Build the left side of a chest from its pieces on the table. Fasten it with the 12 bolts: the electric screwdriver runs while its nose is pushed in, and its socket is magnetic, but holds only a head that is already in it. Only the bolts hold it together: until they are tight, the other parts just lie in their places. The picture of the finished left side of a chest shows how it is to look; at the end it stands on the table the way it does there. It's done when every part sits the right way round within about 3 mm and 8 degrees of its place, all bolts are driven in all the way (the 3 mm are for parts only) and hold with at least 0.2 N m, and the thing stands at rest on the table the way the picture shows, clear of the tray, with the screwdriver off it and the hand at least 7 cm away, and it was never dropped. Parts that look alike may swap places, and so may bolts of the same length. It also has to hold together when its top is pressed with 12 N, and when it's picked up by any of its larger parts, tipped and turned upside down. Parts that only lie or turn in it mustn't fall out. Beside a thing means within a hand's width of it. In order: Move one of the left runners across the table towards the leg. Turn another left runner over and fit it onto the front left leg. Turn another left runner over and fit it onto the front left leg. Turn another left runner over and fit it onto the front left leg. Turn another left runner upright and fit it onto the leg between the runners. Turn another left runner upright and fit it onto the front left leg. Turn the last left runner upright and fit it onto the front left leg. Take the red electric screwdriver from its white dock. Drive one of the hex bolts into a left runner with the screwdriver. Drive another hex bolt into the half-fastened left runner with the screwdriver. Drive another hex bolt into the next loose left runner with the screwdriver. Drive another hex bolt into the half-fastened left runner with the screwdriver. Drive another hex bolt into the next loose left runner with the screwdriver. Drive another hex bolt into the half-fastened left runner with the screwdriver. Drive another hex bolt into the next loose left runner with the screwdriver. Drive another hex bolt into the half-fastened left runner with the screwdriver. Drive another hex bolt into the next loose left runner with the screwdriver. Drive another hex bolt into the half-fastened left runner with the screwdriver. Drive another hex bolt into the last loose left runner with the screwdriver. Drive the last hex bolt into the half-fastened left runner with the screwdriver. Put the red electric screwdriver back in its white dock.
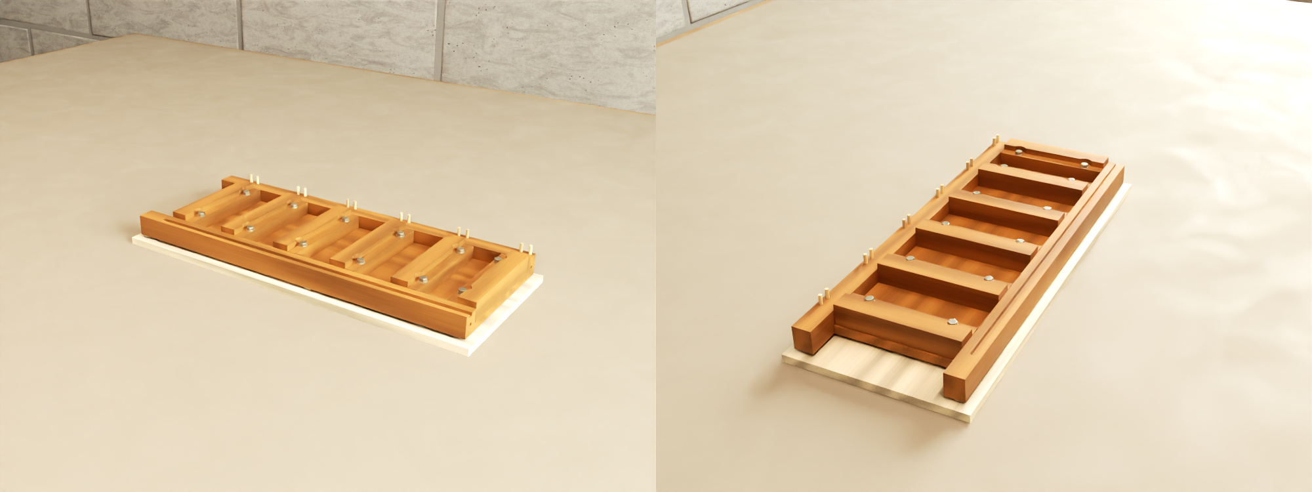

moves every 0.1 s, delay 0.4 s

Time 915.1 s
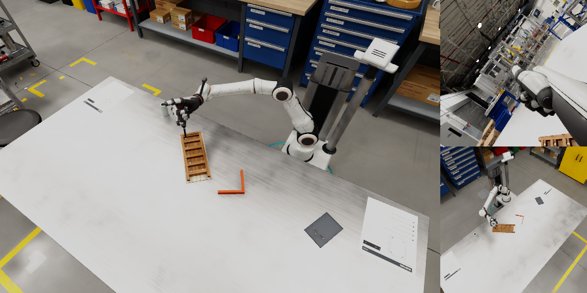C551 R460703452515492401401491486000t579641611i531553586m507551577r483552568l460555587e581697502

hold
hold
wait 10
R502501500
R502503501
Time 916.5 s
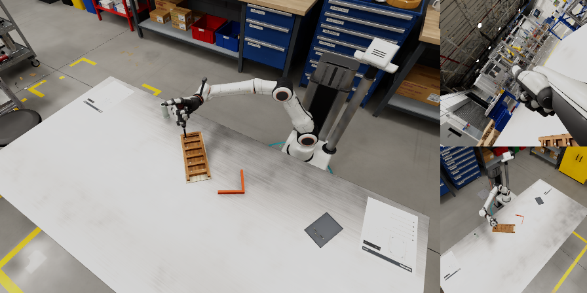C551 R460703452515492401401491486000t579641611i531553586m507551577r483552568l460555587e581697502

R502503501
R502501500
hold
R501500499
hold
R501500500
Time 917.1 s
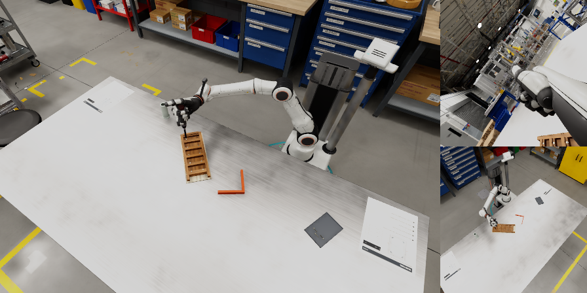C551 R460705452515492401401491486000t579641611i531553586m507551577r483552568l460555587e581697502

R502500500
R502502500
R501502500
R501503500
